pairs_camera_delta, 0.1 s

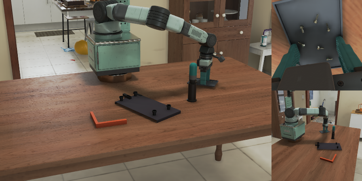R 373 -55 2014, 1 94 35, 41 -32 85, 71. Camera 685, -1 -94 -35

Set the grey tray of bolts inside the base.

position x=+1 y=-10 z=-4 rotation rx=+0.0 ry=+0.0 rz=+0.1 grip=+13
